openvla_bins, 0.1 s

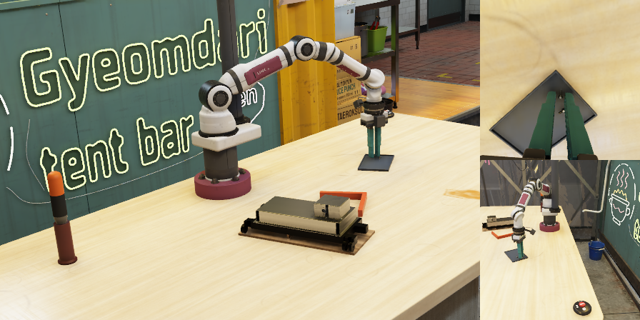R 439 -22 2310, 7 95 32, 91 -19 37, 12. Camera 748, -7 -95 -31

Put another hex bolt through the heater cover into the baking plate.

128 128 128 128 128 128 39
